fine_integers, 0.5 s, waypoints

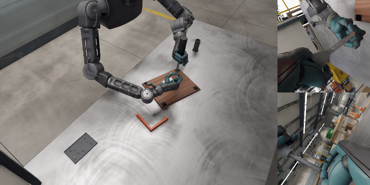R 537 -63 182, -30 92 24, 95 31 1, 0, tips 17 39 106, 19 51 107, 7 45 62, -10 43 55. L 601 -82 305, 96 -12 -25, 19 93 32, 0, tips 36 -62 103, 20 -35 73, 5 -35 72, -9 -31 69. Base. Camera 936 -801 962, -45 47 -76, 72 69 0
53722,-6296,18236,-8160,-11468,-10664,0,1747,3856,10557,1927,5087,10737,658,4480,6239,-1003,4300,5545,60107,-8181,30488,4115,17749,1524,0,3565,-6216,10347,1963,-3537,7331,539,-3529,7227,-903,-3103,6859,0,0,0

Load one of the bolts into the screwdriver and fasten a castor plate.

53764,-6293,18319,-8150,-11470,-10671,0,1867,4321,10331,2021,4619,10436,657,4483,6234,-998,4214,5611,60103,-8189,30337,4137,17813,1531,0,3382,-7272,9689,2160,-4176,5167,555,-4265,5058,-917,-4196,4625,-3,0,0
